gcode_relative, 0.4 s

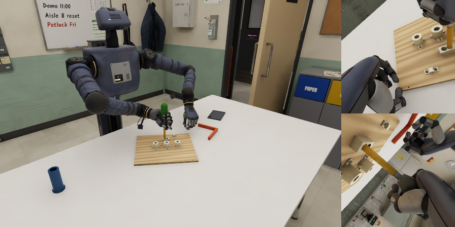R 496 32 131, 97 -24 -8, 22 96 -15, 0, tips 36 63 103, 20 34 72, 5 33 72, -9 28 69, -21 28 68. L 459 198 41, -7 -16 -99, -91 41 0, 3, tips 17 -34 107, 18 -61 108, 7 -44 74, -10 -40 66, -21 -39 60. Camera 1186 -617 624, -66 63 -41, 69 73 0

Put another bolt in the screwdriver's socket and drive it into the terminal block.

T1 G91 G1 X-1.0 Y0.1 Z-1.3
T1 M100 (middle) 0.3 0.0 -1.0
